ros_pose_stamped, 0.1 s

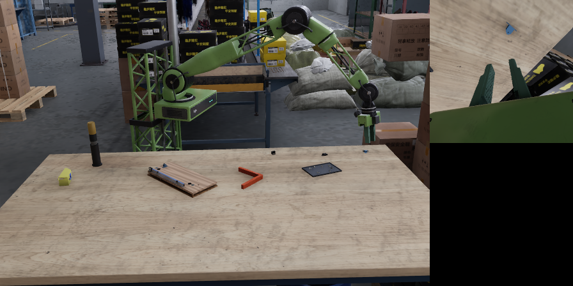R 1049 36 73, 14 -9 -99, 47 88 -1, 30. Base. Camera 1170 -2002 845, -38 85 -37, 92 40 -3
pose: {position: {x: 1.0492, y: 0.0356, z: 0.0733}, orientation: {x: 0.242, y: 0.966, z: -0.026, w: 0.081}}
gripper: {position: 0.0301}
base: {forward: 0.0000, left: 0.0000, turn_left: 0.000}

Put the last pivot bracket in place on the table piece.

pose: {position: {x: 1.0493, y: 0.0353, z: 0.0733}, orientation: {x: 0.242, y: 0.966, z: -0.025, w: 0.081}}
base: {forward: -0.0019, left: -0.0010, turn_left: 0.013}
